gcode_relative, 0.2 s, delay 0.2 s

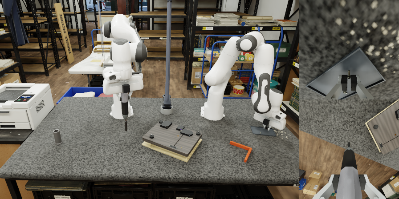R 579 -250 399, 3 2 -100, -42 91 0, 32. L 257 688 25, 0 0 -100, 76 65 0, 6. Camera 1585 -92 879, -90 -3 -44, -3 100 0

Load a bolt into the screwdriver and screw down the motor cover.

T1 G91 G1 X0.0 Y0.0 Z0.0 A0.0 B0.0 C0.0 S22.3
T2 G91 G1 X0.6 Y0.1 Z-4.5 A0.4 B0.0 C0.0 S13.1
